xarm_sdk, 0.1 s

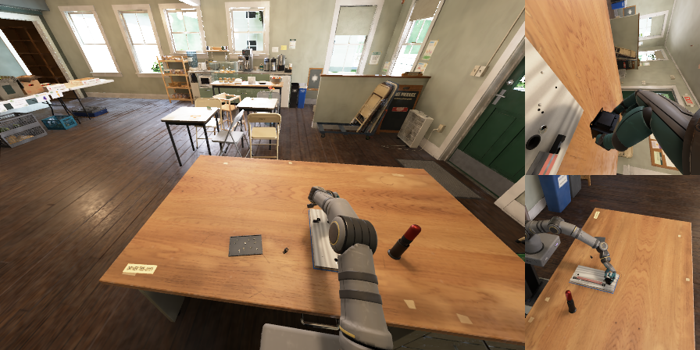R 674 -127 91, -9 -62 -78, 94 -32 14, 21, tips 13 16 105, 12 61 105, 5 37 53. Base. Camera 27 170 732, 80 11 -60, 13 -99 0
arm.set_servo_cartesian([674.3, -126.6, 91.5, 169.5, 37.7, 64.9])
arm.set_gripper_position(223)
arm.move_thumb(12.5, 15.6, 104.5)
arm.move_index(11.7, 61.2, 105.1)
arm.move_middle(5.5, 37.4, 53.1)
base.move(0.0, 0.0, 0.0)

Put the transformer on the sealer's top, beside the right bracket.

arm.set_servo_cartesian([681.7, -68.9, 66.9, 176.1, 45.0, 81.3])
arm.set_gripper_position(65)
arm.move_thumb(13.9, 35.5, 99.7)
arm.move_index(14.9, 40.8, 99.4)
arm.move_middle(5.5, 37.4, 53.0)
